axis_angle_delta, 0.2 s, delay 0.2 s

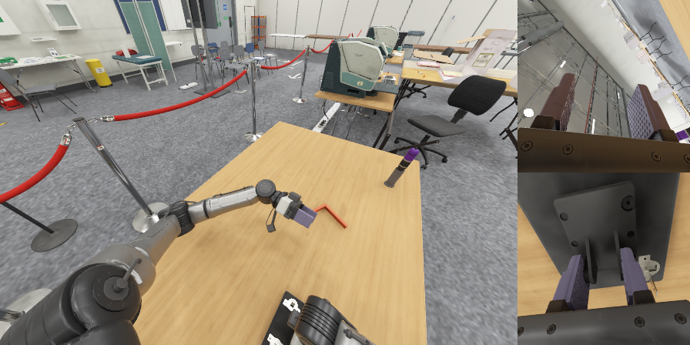R 328 32 819, 0 0 -100, -94 -35 0, 37. L 522 217 950, 28 -96 -4, 74 25 -63, 60. Base. Head 54 43. Camera 209 67 1440, 43 59 -68, 81 -59 0

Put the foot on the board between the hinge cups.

right position: 0.0 0.0 -0.4; rotation: 0.92 0.38 -0.10 0.2; gripper: 0.1
left position: 0.0 0.0 0.0; rotation: -0.79 0.10 0.61 0.1
base: 0.0 0.0 0.0
head: -0.1 0.0
